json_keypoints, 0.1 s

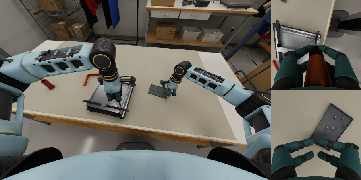R 489 -224 61, -2 13 -99, 99 17 0, 8, tips 19 -12 109, 19 12 109, -19 12 109, -19 -12 109. L 350 89 235, -2 0 -100, -100 0 2, 12, tips 19 14 130, 19 -13 130, -19 -5 130, -19 4 129. Base. Head 0 55. Camera 126 -1 609, 57 0 -82, 0 -100 0
{"right": {"points": [491.4, -239.2, 180.2, 475.1, -226.0, 61.2, 502.3, -221.2, 61.2], "thumb": [18.6, -12.1, 109.2], "index": [18.6, 11.8, 109.0], "middle": [-18.6, 12.0, 109.1], "ring": [-18.6, -11.7, 109.0]}, "left": {"points": [353.1, 88.9, 355.0, 334.4, 88.9, 235.4, 365.9, 89.0, 234.6], "thumb": [18.5, 14.3, 129.7], "index": [18.6, -13.4, 129.6], "middle": [-18.6, -4.9, 129.7], "ring": [-18.6, 4.5, 129.4]}, "base": [0.0, 0.0, 0.000], "head": [-0.001, 0.961]}

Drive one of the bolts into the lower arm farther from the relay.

{"right": {"points": [512.7, -247.0, 159.0, 498.8, -248.1, 39.0, 526.0, -241.7, 39.0], "thumb": [18.6, -12.2, 109.5], "index": [18.6, 12.0, 109.2], "middle": [-18.6, 12.2, 109.2], "ring": [-18.6, -12.0, 109.2]}, "left": {"points": [352.8, 89.0, 353.6, 339.3, 89.3, 234.0, 359.5, 89.3, 233.4], "thumb": [16.4, -13.2, 113.9], "index": [28.6, 26.5, 98.6], "middle": [-18.6, 33.9, 95.3], "ring": [-18.6, -33.3, 95.9]}, "base": [-0.1, -0.1, 0.000]}
